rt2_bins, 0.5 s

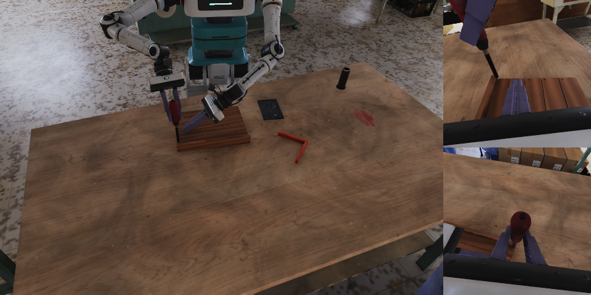R 651 -216 927, 68 18 -71, 25 -97 0, 29. L 582 -185 814, 22 -82 -53, -97 -25 0, 0. Base. Camera 1592 -123 1693, -71 6 -70, 9 100 0

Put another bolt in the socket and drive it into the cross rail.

0 125 133 167 128 128 132 253 110 164 169 149 118 100 237 128 128 128
